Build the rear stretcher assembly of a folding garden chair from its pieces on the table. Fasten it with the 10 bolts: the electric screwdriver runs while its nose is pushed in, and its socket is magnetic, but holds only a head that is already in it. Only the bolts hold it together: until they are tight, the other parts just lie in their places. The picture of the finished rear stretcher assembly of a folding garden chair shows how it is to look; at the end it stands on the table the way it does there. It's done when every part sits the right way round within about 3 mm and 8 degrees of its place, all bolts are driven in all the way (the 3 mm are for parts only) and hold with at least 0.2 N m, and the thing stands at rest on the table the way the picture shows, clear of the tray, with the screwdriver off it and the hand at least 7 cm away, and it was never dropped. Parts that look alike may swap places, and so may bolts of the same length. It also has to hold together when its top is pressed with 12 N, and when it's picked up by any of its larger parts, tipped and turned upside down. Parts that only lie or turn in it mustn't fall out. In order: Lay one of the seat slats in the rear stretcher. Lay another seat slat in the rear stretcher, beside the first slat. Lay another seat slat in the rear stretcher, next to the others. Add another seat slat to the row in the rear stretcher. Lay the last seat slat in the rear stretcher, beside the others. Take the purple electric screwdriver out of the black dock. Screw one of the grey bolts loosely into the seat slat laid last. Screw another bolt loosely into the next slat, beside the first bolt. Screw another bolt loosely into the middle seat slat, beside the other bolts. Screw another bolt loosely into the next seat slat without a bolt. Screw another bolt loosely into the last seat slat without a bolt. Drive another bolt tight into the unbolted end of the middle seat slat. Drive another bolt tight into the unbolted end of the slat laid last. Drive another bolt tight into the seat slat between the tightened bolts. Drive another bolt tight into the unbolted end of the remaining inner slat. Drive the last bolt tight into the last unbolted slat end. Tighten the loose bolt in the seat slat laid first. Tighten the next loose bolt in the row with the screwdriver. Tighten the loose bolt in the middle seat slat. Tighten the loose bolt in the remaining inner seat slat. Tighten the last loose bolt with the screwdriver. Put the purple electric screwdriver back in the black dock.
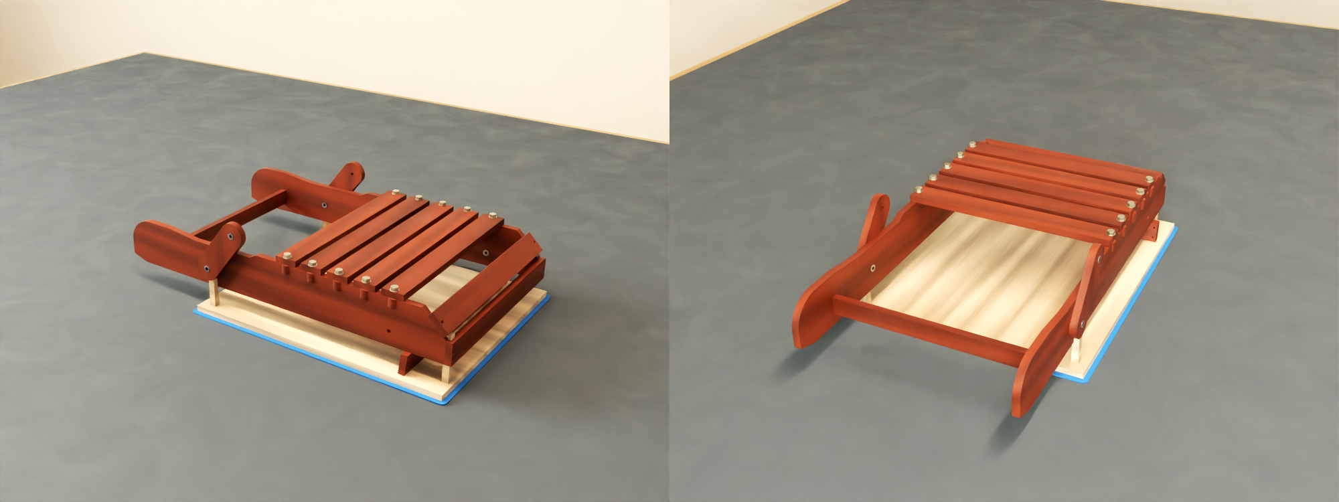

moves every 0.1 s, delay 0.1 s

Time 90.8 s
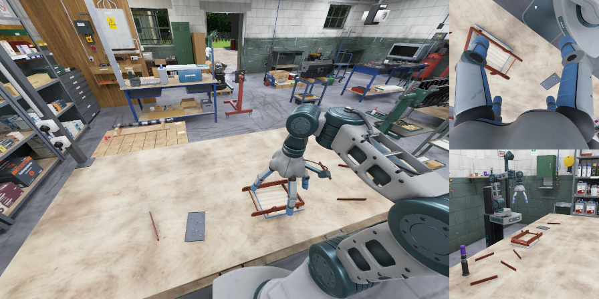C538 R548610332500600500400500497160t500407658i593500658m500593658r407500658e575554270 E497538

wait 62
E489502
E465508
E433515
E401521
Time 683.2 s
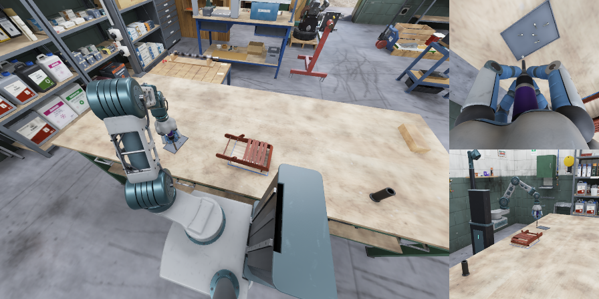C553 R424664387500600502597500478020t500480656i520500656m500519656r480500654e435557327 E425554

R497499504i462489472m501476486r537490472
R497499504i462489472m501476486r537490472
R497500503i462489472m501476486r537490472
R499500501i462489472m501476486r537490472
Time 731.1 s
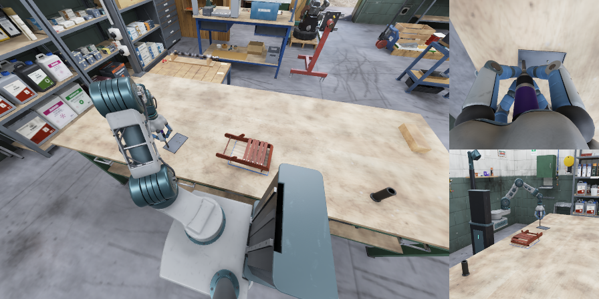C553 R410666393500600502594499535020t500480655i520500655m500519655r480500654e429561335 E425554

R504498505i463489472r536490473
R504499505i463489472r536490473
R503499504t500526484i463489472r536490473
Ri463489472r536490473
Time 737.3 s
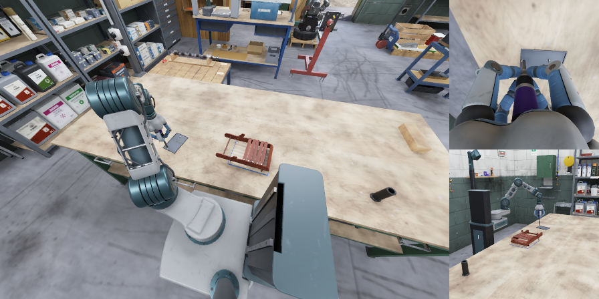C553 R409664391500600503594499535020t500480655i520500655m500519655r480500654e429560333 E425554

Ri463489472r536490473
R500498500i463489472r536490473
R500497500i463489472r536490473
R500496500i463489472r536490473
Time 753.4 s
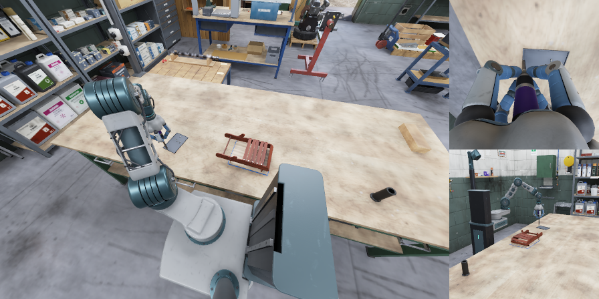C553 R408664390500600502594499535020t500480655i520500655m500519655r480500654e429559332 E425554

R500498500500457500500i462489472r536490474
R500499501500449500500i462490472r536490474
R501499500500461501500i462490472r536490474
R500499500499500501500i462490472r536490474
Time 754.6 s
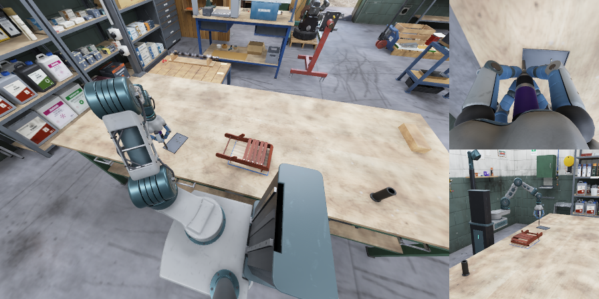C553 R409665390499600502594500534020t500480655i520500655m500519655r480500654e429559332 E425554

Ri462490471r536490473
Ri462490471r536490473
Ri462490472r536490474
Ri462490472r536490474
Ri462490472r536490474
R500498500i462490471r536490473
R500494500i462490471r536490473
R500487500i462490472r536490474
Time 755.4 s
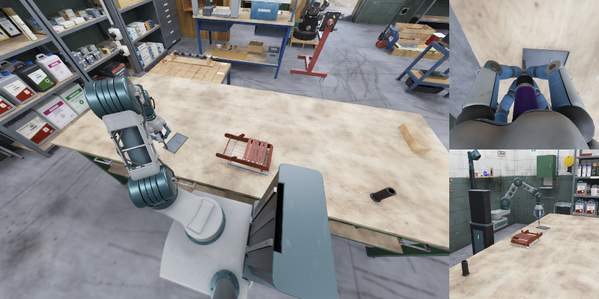C553 R409665390499600502594500535020t500480655i520500655m500519655r480500654e429559332 E425554

R500481500500501500500i462490472r536490474
R502477500500503500500i462490472r536490474
R506474500500505500500i462490472r536490474
R512475500500506500500i462490472r536490474
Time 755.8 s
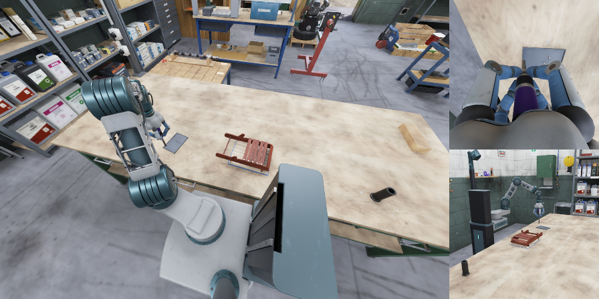C553 R409658390499600503594500533020t500480655i520500655m500519655r480500654e430557329 E425554

R518479501500506500500i462490472r536490474
R526484501499507500500i462490472r536490474
R534488501499508500500i462490472r536490474
R541491501500509500500i462490472r536490474
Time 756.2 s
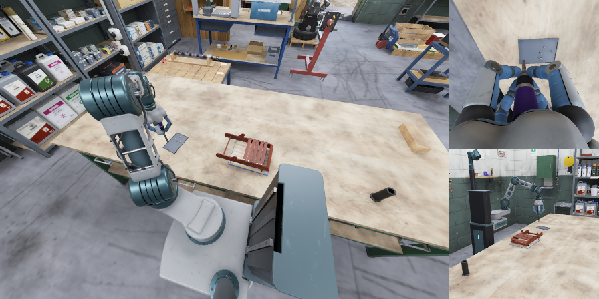C553 R416649390500600503597500524020t500480655i520500655m500519655r480500654e435554325 E425554

R545494502500509500500i462490472r536490474
R549495502500509499500i462490472r536490474
R550496502500510499500i462490472r536490474
R551496501500511500500i462490472r536490474
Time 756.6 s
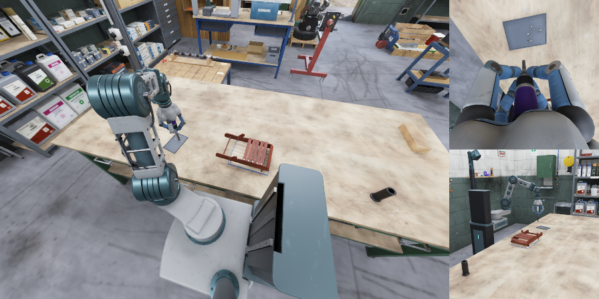C553 R435646391500600503599500511020t500480655i520500655m500519655r480500654e442552323 E425554

R552497501500510500500i462490472r536490474
R552498502500511500500i462490472r536490474
R551498503500511500500i462490472r536490474
R551498502500511499500i462490472r536490474
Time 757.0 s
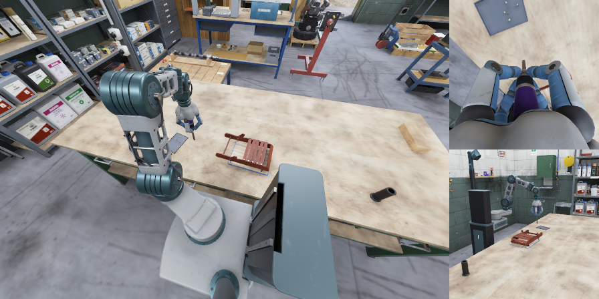C553 R457645391500600503600500495020t500480655i520500655m500519655r480500654e449550323 E425554

R550498500500511499500i462490472r536490474
R549497500500511500500i462490472r536490474
R549496501500511500500i462490472r536490474
R549496502500511500500i462490472r536490474
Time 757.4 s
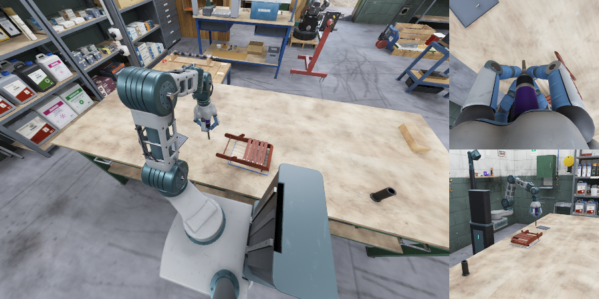C553 R479644391501600503598500478020t500480655i520500655m500519655r481500654e457551327 E425554

R550498502500511499500i462490472m500471481r536490474
R552498501500511499500i462490472r536490474
R552498501500511500500i462490472r536490474
R552497500500510500500i462490472r536490474
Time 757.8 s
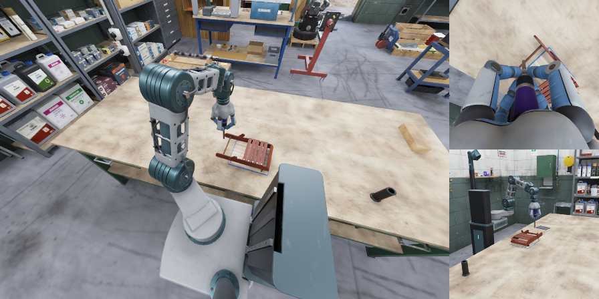C553 R501644391501600503593500463020t500480655i520500655m500519655r481500654e467552332 E425554

R551497501500510500500i462490472r536490474
R550496501500509500500i462490472r536490474
R550496501500508499500i462490472r536490474
R546497501500508499500i462490472r536490474
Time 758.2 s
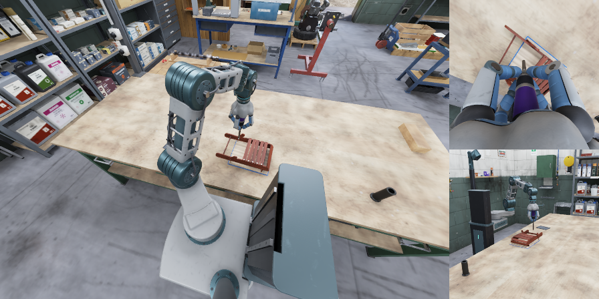C553 R523642391501600502586500449020t500480655i520500655m500519655r481500654e479554337 E425554

R541497501501508500500i462490472r536490474
R536497501501507500500i462490472r536490474
R531499501500506499500i462490472r536490474
R524503501500504499500i462490472r536490474
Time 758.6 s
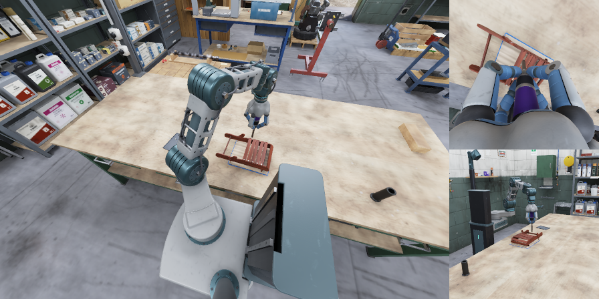C553 R541641392501600502580500440020t500480655i520500655m500519655r481500654e491557341 E425554

R517506501500503500500i462490472r536490474
R511507500i462490472r536490474
R504507500i462490472r536490474
R500505500i462490472r536490474
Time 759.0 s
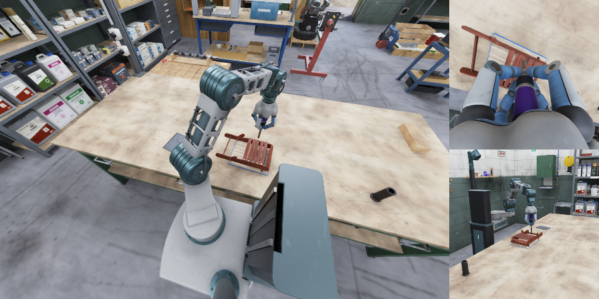C553 R549644392501600502577500436020t500480655i520500655m500519655r481500654e497560344 E425554

R499502500i462490472r536490474
Ri462490472r536490474
Ri462490472r536490474
Ri462490472r536490474
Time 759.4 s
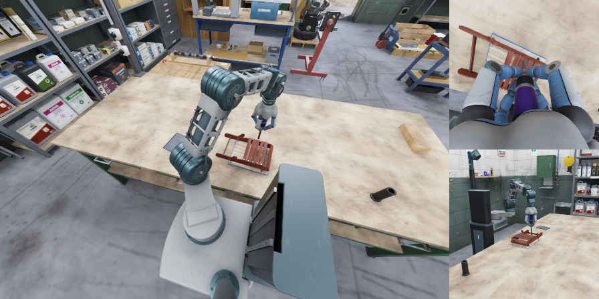C553 R550646392502600502577500436020t500480655i520500655m500519655r481500654e498560344 E425554

Ri462490472r536490474
Ri462490472r536490474
Ri462490472r536490474
Ri462490472r536490474
Ri462490472r536490474
Ri462490472r536490474
Ri462490472r536490474
Ri462490472r536490474
Ri462490472r536490474
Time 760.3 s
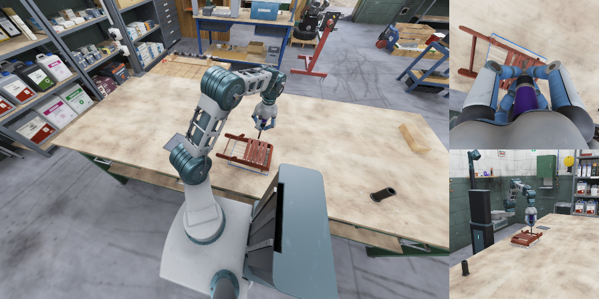C553 R550646392502600502577500436020t500480655i520500655m500519655r481500654e497560344 E425554

Ri462490472r536490474
Ri462490472r536490474
Ri462490472r536490474
Ri462490472r536490474
Ri462490472r536490474
Ri462490472r536490474
Ri462490472r536490474
Ri462490472r536490474
Ri462490472r536490474
Ri462490472r536490474
Ri462490472r536490474
Ri462490472r536490474
Ri462490472r536490474
Ri462490472r536490474
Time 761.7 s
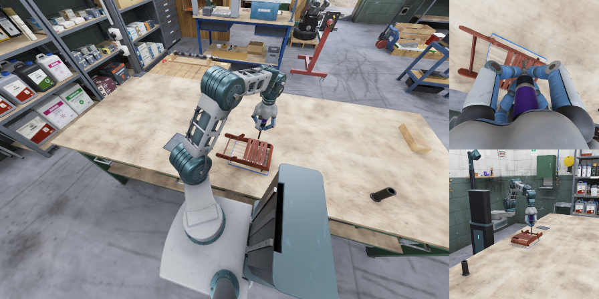C553 R550646392502600502577500436020t500480655i520500655m500519655r481500654e497560344 E425554

Ri462490472r536490474
Ri462490472r536490474
Ri462490472r536490474
Ri462490472r536490474
Ri462490472r536490474
Ri462490472r536490474
Ri462490472r536490474
Ri462490472r536490474
Ri462490471r536490474
Ri462490471r536490474
Ri462490472r536490474
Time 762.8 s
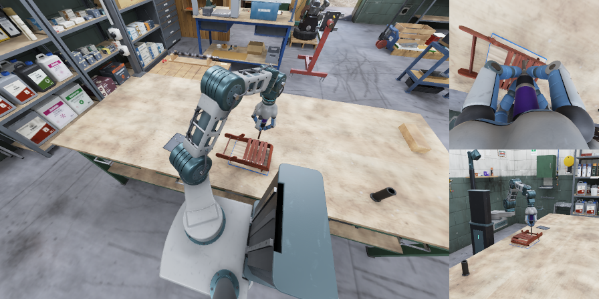C553 R550646392502600502577500436020t500480655i520500655m500519655r481500654e497560344 E425554

Ri462490472r536490474
Ri462490471r536490474
Ri462490471r536490474
Ri462490471r536490474
Ri462490472r536490474
Ri462490472r536490474
Ri462490471r536490474
Ri462490471r536490474
Ri462490471r536490474
Ri462490471r536490474
Ri462490471r536490474
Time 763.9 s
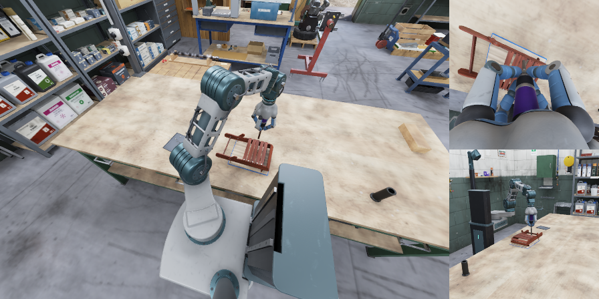C553 R550646392502600502577500436020t500480655i520500655m500519655r481500654e497560344 E425554

Ri462490471r536490474
Ri462490471r536490474
Ri462490471r536490474
Ri462490471r536490474
Ri462490471r536490474
Ri462490471r536490474
R500500500i462490471r536490474
R501503502i462490471r536490474
